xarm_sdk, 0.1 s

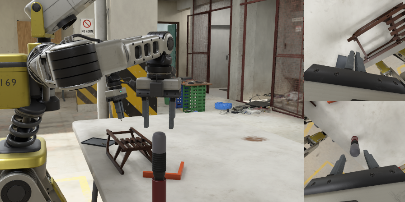R 312 -345 249, 0 0 -100, 87 -50 0, 56. L 352 250 149, 16 -15 -97, -67 -74 0, 6. Base. Camera 22 -1134 447, 32 93 -16, 95 -32 0
right.set_servo_cartesian([312.0, -344.8, 249.0, -179.9, 0.1, 60.0])
right.set_gripper_position(432)
left.set_servo_cartesian([351.8, 250.4, 148.9, 179.8, -12.9, -42.2])
left.set_gripper_position(47)
base.move(0.0, 0.0, 0.0)

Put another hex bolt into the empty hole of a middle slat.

right.set_servo_cartesian([312.1, -344.9, 248.9, -179.8, 0.1, 60.0])
left.set_servo_cartesian([364.7, 223.4, 154.1, 180.2, -7.2, -35.3])
left.set_gripper_position(30)
